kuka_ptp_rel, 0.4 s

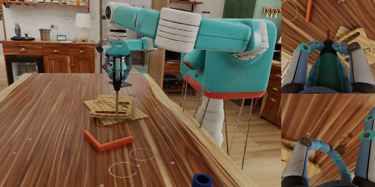R joints 51 60 -50 106 -105 92 57, 443 -302 830, -1 0 -100, -100 9 1, 0, tips 0 -5 111, 89 0 115, 0 6 111, -88 0 115. L joints 84 50 -63 101 -86 97 70, 461 168 980, 0 -1 -100, 100 3 0, 24, tips 0 19 123, 18 0 123, 0 -19 123, -20 0 123. Torso joints 401. Base. Camera 477 953 1166, -12 -95 -30, -99 12 5

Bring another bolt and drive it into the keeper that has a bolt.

R: PTP_REL {A1 4.85, A2 -8.10, A3 -3.12, A4 -1.48, A5 -1.97, A6 2.39, A7 0.56}
L: GRIP(9.5)
L: SET_index({index_x -1.0, index_y 0.0, index_z -0.5})
L: SET_middle({middle_x 1.0, middle_y 0.0, middle_z 0.0})
